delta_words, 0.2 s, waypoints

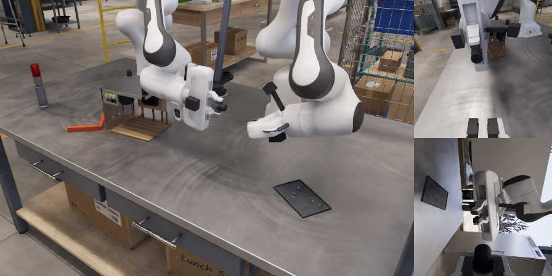R 31 421 967, 83 11 -55, 8 -99 -7, 19. L 134 446 899, -77 33 55, 61 11 78, 9. Camera 1408, 0 48 88, 100 0 0

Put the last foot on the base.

R left 30 up 39 away 19 tipaway 4 tipleft 7 close 19 L right 9 down 5 near 6 tipnear 9 cw 3 open 1
